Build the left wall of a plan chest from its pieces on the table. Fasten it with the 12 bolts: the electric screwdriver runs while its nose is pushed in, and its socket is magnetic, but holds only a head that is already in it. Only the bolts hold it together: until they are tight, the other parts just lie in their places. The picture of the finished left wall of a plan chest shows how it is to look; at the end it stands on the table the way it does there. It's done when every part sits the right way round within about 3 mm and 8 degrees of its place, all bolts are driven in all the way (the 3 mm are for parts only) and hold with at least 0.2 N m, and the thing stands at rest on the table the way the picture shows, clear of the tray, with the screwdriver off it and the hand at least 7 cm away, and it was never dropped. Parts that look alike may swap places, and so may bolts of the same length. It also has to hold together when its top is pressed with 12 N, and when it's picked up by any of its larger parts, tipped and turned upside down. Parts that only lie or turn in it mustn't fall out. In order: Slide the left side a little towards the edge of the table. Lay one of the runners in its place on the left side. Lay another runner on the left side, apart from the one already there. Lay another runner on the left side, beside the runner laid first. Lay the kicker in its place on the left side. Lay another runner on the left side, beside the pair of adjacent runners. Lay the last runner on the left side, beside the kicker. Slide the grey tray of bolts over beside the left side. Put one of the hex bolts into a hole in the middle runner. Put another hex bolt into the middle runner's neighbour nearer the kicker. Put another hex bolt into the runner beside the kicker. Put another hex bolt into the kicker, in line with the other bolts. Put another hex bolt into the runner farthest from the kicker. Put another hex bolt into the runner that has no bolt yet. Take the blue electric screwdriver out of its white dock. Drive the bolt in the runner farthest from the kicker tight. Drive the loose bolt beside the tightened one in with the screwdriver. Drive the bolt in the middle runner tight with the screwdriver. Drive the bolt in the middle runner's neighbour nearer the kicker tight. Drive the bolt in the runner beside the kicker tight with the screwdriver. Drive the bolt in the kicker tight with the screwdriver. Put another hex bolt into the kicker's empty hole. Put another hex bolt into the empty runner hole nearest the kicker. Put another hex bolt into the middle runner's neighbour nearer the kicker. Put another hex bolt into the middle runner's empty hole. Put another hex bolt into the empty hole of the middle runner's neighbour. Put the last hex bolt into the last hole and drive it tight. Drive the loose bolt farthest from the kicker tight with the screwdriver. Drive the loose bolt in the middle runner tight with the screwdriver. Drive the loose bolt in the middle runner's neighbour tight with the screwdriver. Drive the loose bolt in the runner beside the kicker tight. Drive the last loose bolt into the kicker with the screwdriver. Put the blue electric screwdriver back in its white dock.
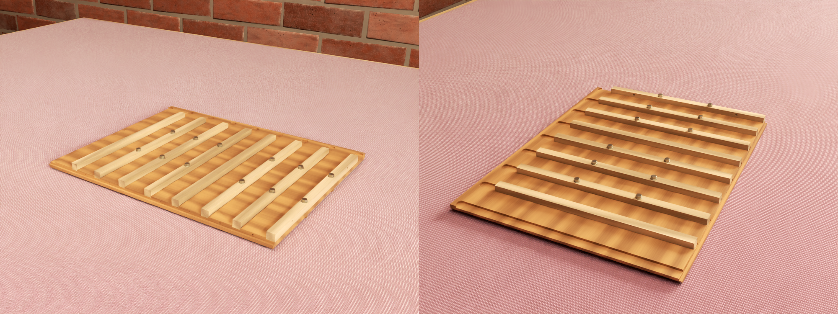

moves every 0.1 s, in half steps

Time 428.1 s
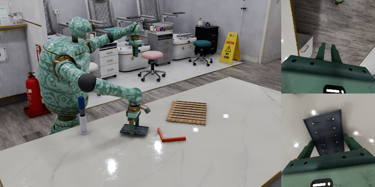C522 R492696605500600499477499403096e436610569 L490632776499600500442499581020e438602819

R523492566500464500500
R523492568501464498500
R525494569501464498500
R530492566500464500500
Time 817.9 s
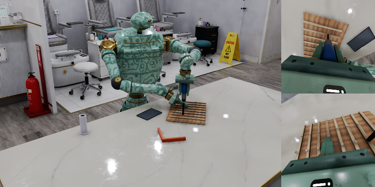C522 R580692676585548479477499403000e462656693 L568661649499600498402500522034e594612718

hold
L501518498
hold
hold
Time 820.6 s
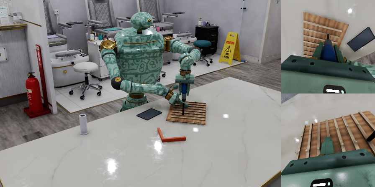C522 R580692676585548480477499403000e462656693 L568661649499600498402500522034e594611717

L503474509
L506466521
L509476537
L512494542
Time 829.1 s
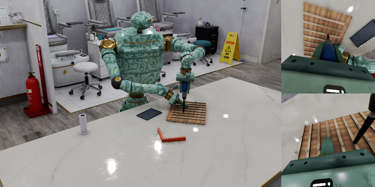C522 R580692676585548479477499403000e462655694 L570661658499600499403500522034e603610723

hold
hold
hold
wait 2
L503506499
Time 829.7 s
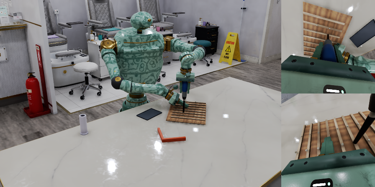C522 R580692676585548479477499403000e462655694 L570661658499600499403500522034e603610723

L503492499
L503480503
L505474512
L507472530
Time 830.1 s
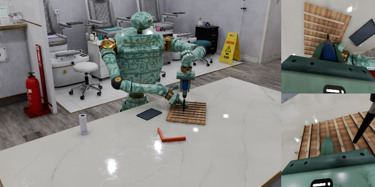C522 R580692676585548480477499403000e462656693 L570658659498600499403499522034e604608724

L511486545
L510502541
L507510523
L503510509
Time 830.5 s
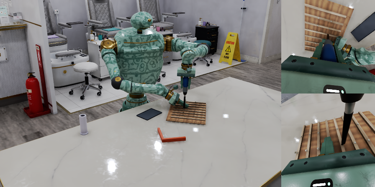C522 R580692676585548479477499403000e462655693 L572657667499600498403499522034e610607730

hold
hold
hold
hold
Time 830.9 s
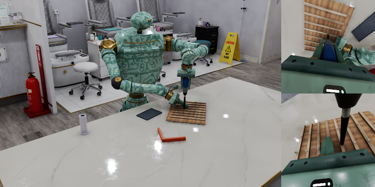C522 R580692676585548479477499403000e462655694 L572658668499600499403499522034e611608730

hold
hold
hold
hold
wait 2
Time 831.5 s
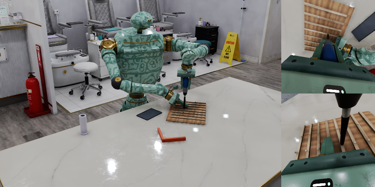C522 R580692676585548479477499403000e462655694 L572658667499600499403499522034e611608730

L500500500
L498502499
L498504499
L501508498
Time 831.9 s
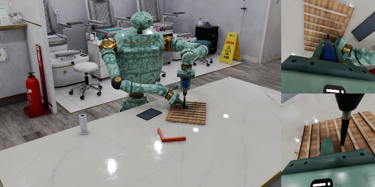C522 R580692676585548479477499403000e462655694 L572658667499600499403499522034e610608730

L501510498
L500512500
L500516500
L501514498
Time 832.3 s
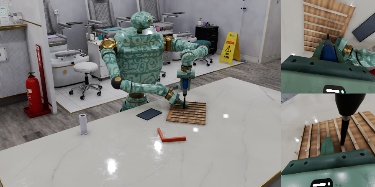C522 R580692676585548479477499403000e462655694 L572660667499600499403499522034e610609730

L501512498
L500514500
L500516500
hold
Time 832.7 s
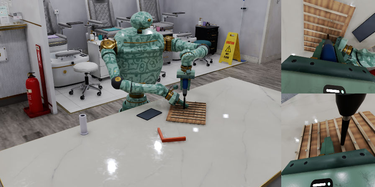C522 R580692676585548479477499403000e462655694 L572660667499600499403500522034e610609730

hold
hold
hold
L501516498
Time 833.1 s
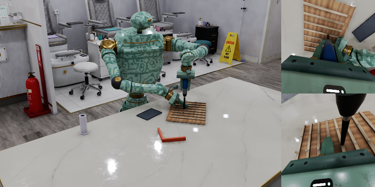C522 R580692676585548479477499403000e462656694 L572660667499600499403500522034e610609729

hold
hold
hold
hold
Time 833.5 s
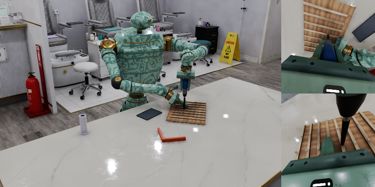C522 R580692676585548479477499403000e462656694 L572660667499600499403500522034e610609729

hold
Le505492504
L502516501
hold
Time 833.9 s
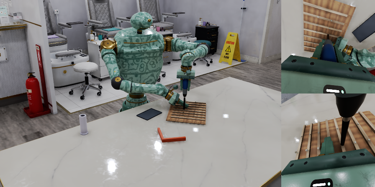C522 R580692676585548479477499403000e462656693 L572660668499600498403500522034e610607730

L501516498
L501516498
hold
hold
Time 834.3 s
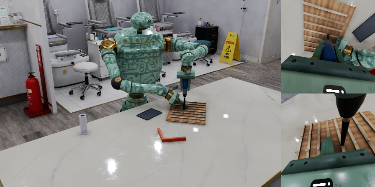C522 R580692676585548479477499403000e462656693 L572660667499600499403500522034e610607730

hold
hold
L501516498
hold
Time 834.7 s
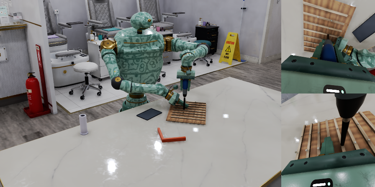C522 R580692676585548479477499403000e462656693 L572660667499600499403500522034e610607729

hold
L500516500
hold
hold
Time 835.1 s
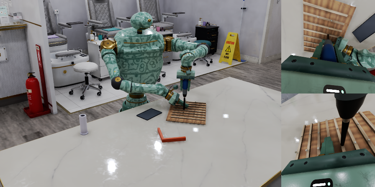C522 R580692676585548479477499403000e462656693 L572661667499600499403500522034e610607730

L501516498
hold
hold
hold
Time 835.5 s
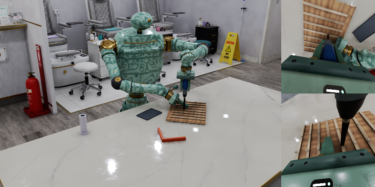C522 R580692676585548479477499403000e462656693 L572661667499600499403500522034e610607729

L501516498
hold
hold
L500516500
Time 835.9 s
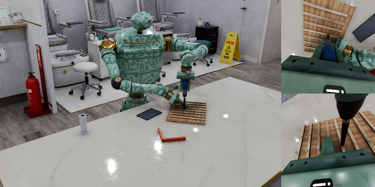C522 R580692676585548479477499403000e462656693 L572661667499600499403500522034e610608729

hold
hold
L501516498
hold
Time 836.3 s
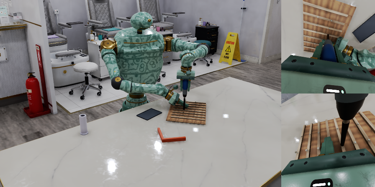C522 R580692676585548479477499403000e462656693 L572661667499600499403500522034e610608729

hold
L501516498
hold
L500516500
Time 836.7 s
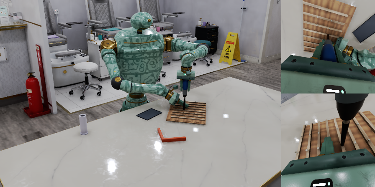C522 R580692676585548479477499403000e462656693 L572661667499600499402500522034e610608729

hold
hold
L501516498
hold
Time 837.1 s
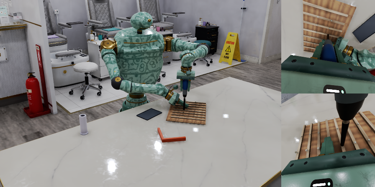C522 R580692676585548479477499403000e462656693 L572661667499600499402500522034e610608730

hold
hold
hold
hold
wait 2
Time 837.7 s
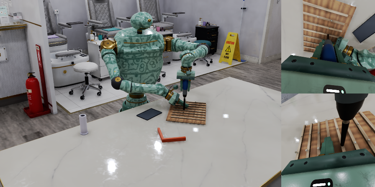C522 R580692676585548479477499403000e462656693 L572661667499600499402500522034e610608729

hold
hold
hold
hold
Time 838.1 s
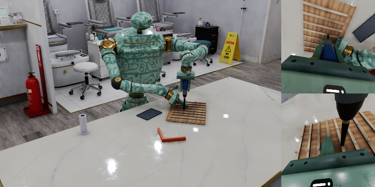C522 R580692676585548479477499403000e462656693 L572661667499600499403500522034e610608729

hold
hold
hold
hold
hold
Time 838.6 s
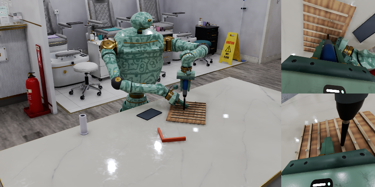C522 R580692676585548479477499403000e462656693 L572661667499600499403500522034e610608729

hold
hold
hold
hold
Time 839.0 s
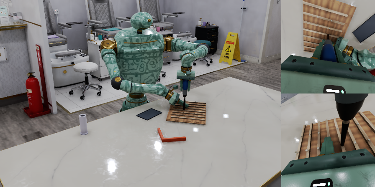C522 R580692676585548479477499403000e462656693 L572661667499600499403500522034e610608729

hold
hold
hold
hold
hold
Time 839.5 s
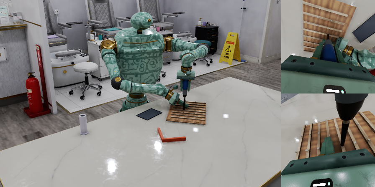C522 R580692676585548479477499403000e462656693 L572661667499600499403500522034e610608729

hold
hold
hold
hold
hold
